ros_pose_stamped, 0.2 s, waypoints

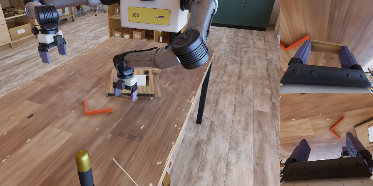R 394 -320 289, 1 0 -100, -100 0 -1, 94. L 301 -30 100, 0 -1 -100, 9 100 -1, 76. Base. Camera 1113 369 650, -80 -32 -51, -37 93 0
right_pose: {position: {x: 0.3937, y: -0.3197, z: 0.2889}, orientation: {x: -0.706, y: 0.708, z: -0.001, w: 0.004}}
right_gripper: {position: 0.0940}
left_pose: {position: {x: 0.3013, y: -0.0297, z: 0.1005}, orientation: {x: 0.047, y: 0.999, z: -0.003, w: 0.001}}
left_gripper: {position: 0.0760}
base: {forward: 0.0000, left: 0.0000, turn_left: 0.000}

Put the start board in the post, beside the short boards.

right_pose: {position: {x: 0.3940, y: -0.3192, z: 0.2880}, orientation: {x: -0.707, y: 0.707, z: 0.002, w: 0.004}}
left_pose: {position: {x: 0.2271, y: -0.0595, z: 0.1005}, orientation: {x: 0.362, y: 0.932, z: -0.004, w: -0.003}}
left_gripper: {position: 0.0731}
base: {forward: 0.0007, left: 0.0001, turn_left: -0.001}
